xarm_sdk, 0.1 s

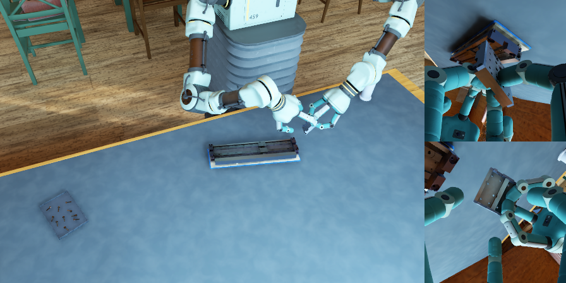R 491 -35 129, 0 69 -73, -1 73 69, 77, tips 0 -46 146, 40 23 146, -41 23 146. L 490 15 94, 0 -70 -72, 55 60 -58, 2, tips 0 11 130, 6 -5 129, -6 -5 129. Base. Camera 1216 -636 986, -63 24 -73, 36 93 0
right.set_servo_cartesian([490.8, -35.0, 128.8, 136.7, 0.4, -179.9])
right.set_gripper_position(460)
right.move_thumb(0.0, -46.3, 146.3)
right.move_index(40.1, 23.3, 146.1)
right.move_middle(-40.6, 23.0, 146.3)
left.set_servo_cartesian([489.6, 15.4, 94.3, -140.9, 22.4, 154.6])
left.set_gripper_position(11)
left.move_thumb(0.0, 11.3, 130.5)
left.move_index(5.7, -4.7, 129.1)
left.move_middle(-6.3, -4.7, 128.8)
base.move(0.0, 0.0, 0.0)

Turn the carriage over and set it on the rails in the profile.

right.set_servo_cartesian([490.7, -34.7, 128.9, 136.8, 0.3, -179.9])
right.set_gripper_position(462)
right.move_thumb(0.0, -46.6, 146.3)
right.move_index(40.5, 23.4, 146.1)
right.move_middle(-41.0, 23.1, 146.3)
left.set_servo_cartesian([490.0, 14.4, 94.1, -149.9, 33.8, 135.8])
left.set_gripper_position(0)
left.move_thumb(0.0, -0.7, 122.3)
left.move_index(-4.2, 2.2, 120.0)
left.move_middle(2.7, 6.3, 117.6)
base.move(0.1, 0.0, 0.0)
